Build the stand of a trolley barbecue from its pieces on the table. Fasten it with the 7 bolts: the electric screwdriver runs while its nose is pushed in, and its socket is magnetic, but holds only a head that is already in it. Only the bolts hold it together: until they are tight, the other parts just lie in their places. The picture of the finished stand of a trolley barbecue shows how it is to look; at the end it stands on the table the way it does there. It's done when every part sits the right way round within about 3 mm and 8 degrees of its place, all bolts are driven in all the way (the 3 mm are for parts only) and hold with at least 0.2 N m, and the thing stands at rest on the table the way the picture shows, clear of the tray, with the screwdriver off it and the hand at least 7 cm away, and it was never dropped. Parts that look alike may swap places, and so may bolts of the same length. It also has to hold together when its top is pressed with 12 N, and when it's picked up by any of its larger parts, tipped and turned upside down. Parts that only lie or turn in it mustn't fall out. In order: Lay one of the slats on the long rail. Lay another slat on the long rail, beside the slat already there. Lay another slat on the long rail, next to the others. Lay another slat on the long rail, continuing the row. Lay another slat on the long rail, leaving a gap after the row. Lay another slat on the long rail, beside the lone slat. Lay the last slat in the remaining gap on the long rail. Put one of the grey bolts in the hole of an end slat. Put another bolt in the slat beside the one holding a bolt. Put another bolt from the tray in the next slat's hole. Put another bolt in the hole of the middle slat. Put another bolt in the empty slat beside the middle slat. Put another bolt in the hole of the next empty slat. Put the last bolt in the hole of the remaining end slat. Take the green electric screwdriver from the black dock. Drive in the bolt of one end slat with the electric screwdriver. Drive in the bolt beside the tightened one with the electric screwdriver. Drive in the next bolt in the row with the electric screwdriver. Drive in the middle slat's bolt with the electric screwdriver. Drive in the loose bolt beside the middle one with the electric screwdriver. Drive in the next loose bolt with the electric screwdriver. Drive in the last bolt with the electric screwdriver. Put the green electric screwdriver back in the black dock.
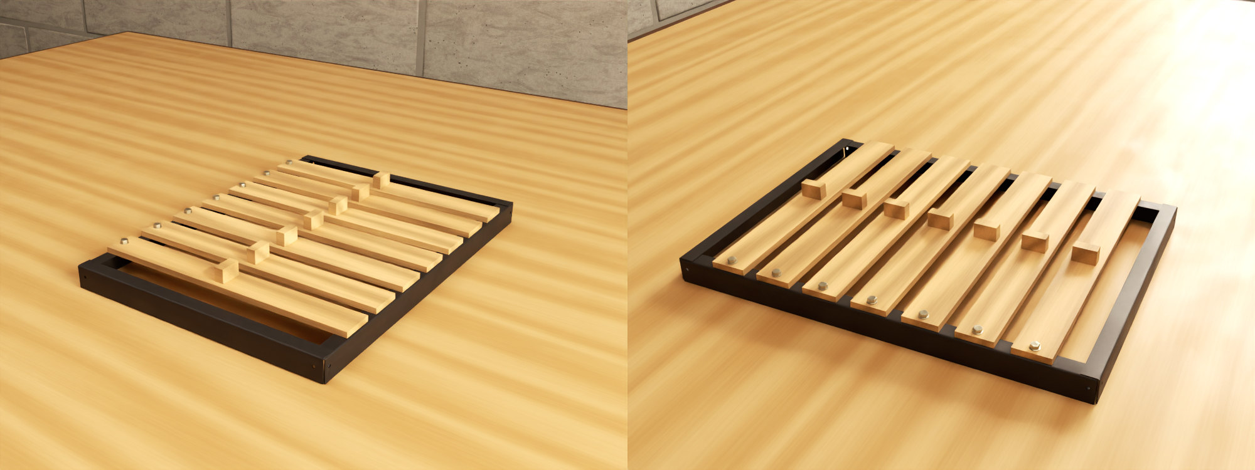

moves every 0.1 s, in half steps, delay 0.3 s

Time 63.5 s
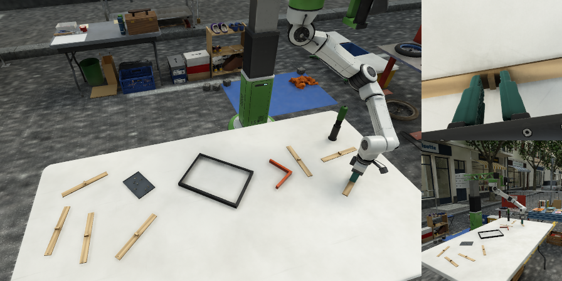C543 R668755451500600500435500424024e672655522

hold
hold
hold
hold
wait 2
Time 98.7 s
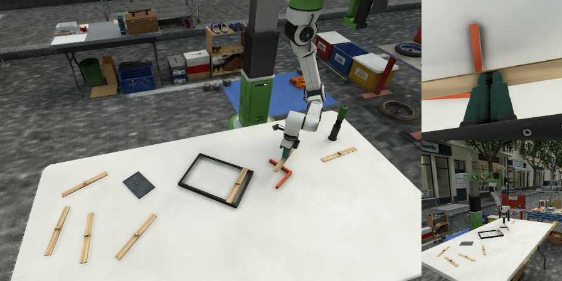C543 R587740476500600500560500580007e633693543

R438498474497576500500
R437498476497574500500
R437498476500574500500
R437496476500576500500
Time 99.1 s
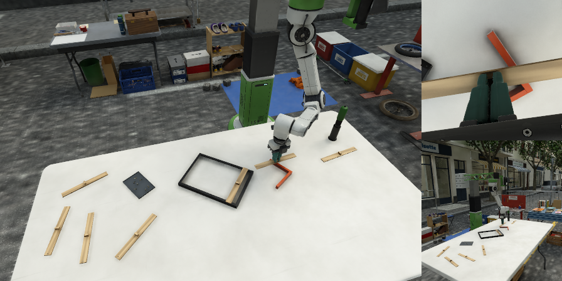C543 R572739470500600501596500530007e628694531

R438496474499576502500
R438498472499574502500
R433498471499574502500
R432498472499576502500
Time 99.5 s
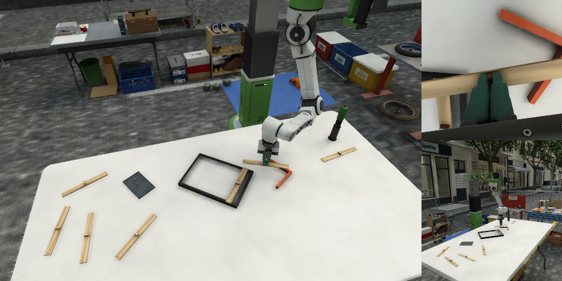C543 R559739465500600501597500474007e621693518

R434498473499576502500
R437498476499576502500
R438496474499574502500
R439496473500574500500
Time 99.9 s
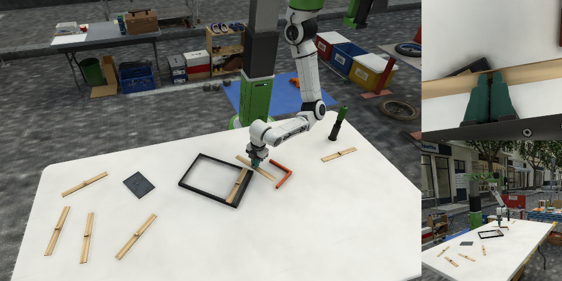C543 R546739460500600501574500432007e616687501

R439500470500576500500e451452433
R438504472499576502500
R439508473499572502500
R450520479499562502500
